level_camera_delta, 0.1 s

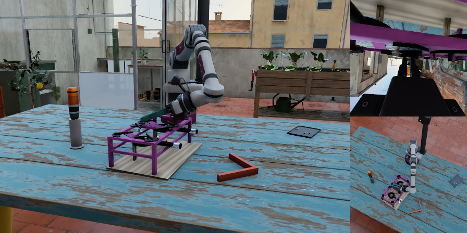R -97 243 954, -88 40 25, -27 0 -96, 6. Camera 364, 0 24 97, 100 -1 0

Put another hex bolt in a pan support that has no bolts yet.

R500503500500500500494
